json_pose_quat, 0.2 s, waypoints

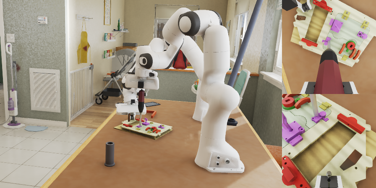R 529 -107 39, -27 74 -62, 94 34 0, 2. L 455 14 233, 0 -2 -100, -100 0 0, 34. Camera 208 1623 590, 15 -96 -22, -99 -16 4
{"right": {"position": [0.529, -0.107, 0.039], "rotation": [0.357, -0.516, -0.737, -0.250], "gripper": 0.002}, "left": {"position": [0.455, 0.014, 0.233], "rotation": [0.004, 0.706, -0.708, 0.007], "gripper": 0.034}}

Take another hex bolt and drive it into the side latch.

{"right": {"position": [0.529, -0.108, 0.038], "gripper": 0.000}, "left": {"rotation": [0.005, 0.706, -0.708, 0.004], "gripper": 0.000}}
